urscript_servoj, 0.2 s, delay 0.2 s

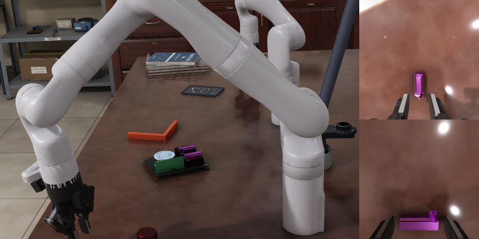R joints -47 48 43 109 -48 43 56, 174 -751 786, 0 0 -100, -89 -46 0, 68. L joints -8 47 25 81 -26 65 -111, 551 483 846, -8 -15 -98, -47 -86 18, 28. Camera 175 1571 1524, 12 -92 -36, -99 -10 -7
servoj([-0.8169, 0.8317, 0.7575, 1.9041, -0.8343, 0.7574, 0.9695]) # right
rq_move(52) # right
servoj([-0.1354, 0.8279, 0.4280, 1.4213, -0.4569, 1.1368, -1.9433]) # left
rq_move(170) # left

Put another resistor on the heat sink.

rq_move(169) # right
